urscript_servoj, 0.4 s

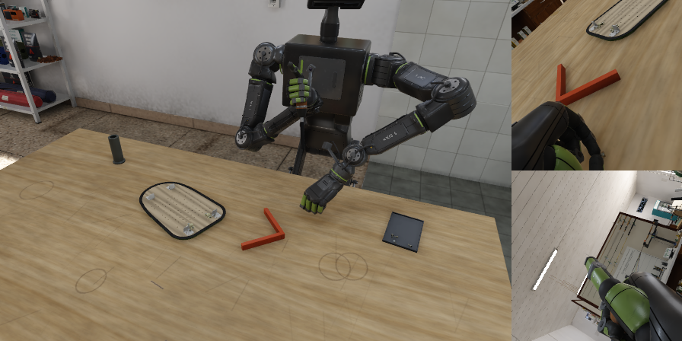R joints 31 5 -67 133 107 73 -31, 382 35 407, 63 61 48, 60 -78 20, 0, tips 66 95 80, 21 32 67, 6 29 60, -11 27 59, -29 44 73. L joints 98 38 -131 110 45 -23 68, 447 88 18, -9 -12 -99, -79 61 0, 0, tips 18 -40 105, 19 -54 107, 6 -43 67, -10 -41 60, -22 -40 55. Torso joints 365. Base. Camera 1330 255 728, -78 -32 -54, -38 93 0
servoj([0.5429, 0.0864, -1.1771, 2.3139, 1.8722, 1.2789, -0.5422]) # right
rq_move(255) # right
set_thumb([0.066, 0.095, 0.080]) # right
set_index([0.021, 0.032, 0.067]) # right
set_middle([0.006, 0.029, 0.060]) # right
set_ring([-0.011, 0.027, 0.059]) # right
set_little([-0.029, 0.044, 0.073]) # right
servoj([1.7034, 0.6654, -2.2855, 1.9178, 0.7832, -0.4044, 1.1884]) # left
rq_move(255) # left
set_thumb([0.018, -0.040, 0.105]) # left
set_index([0.019, -0.054, 0.107]) # left
set_middle([0.006, -0.043, 0.067]) # left
set_ring([-0.010, -0.041, 0.060]) # left
set_little([-0.022, -0.040, 0.055]) # left
set_torso([0.365])
set_base([0.000, 0.000, 0.0000])

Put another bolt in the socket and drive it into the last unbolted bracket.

servoj([0.5455, 0.0784, -1.1941, 2.3148, 1.8719, 1.2636, -0.5386]) # right
set_thumb([0.064, 0.095, 0.081]) # right
set_index([0.021, 0.033, 0.063]) # right
set_middle([0.005, 0.032, 0.058]) # right
set_ring([-0.012, 0.030, 0.055]) # right
set_little([-0.029, 0.044, 0.072]) # right
set_thumb([0.018, -0.042, 0.104]) # left
set_index([0.019, -0.052, 0.106]) # left
set_middle([0.006, -0.044, 0.067]) # left
set_little([-0.021, -0.040, 0.055]) # left
set_base([0.000, 0.000, 0.0001])
